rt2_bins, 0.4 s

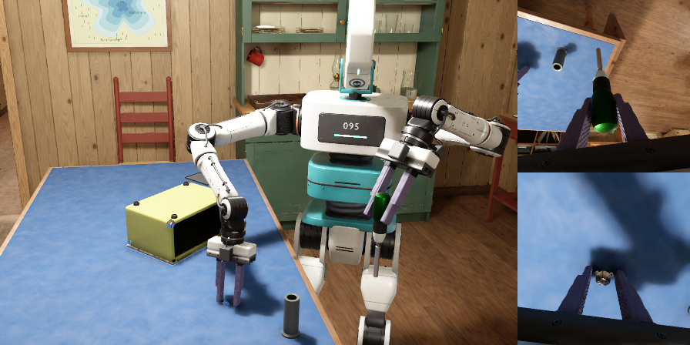R 545 -273 16, 17 -2 -98, 15 99 1, 41. L 660 112 366, 43 -34 -84, 63 78 0, 38. Base. Camera 1759 124 829, -92 -24 -33, -25 97 1

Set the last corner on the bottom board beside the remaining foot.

0 128 128 128 128 128 128 183 128 128 128 128 128 128 254 128 128 128
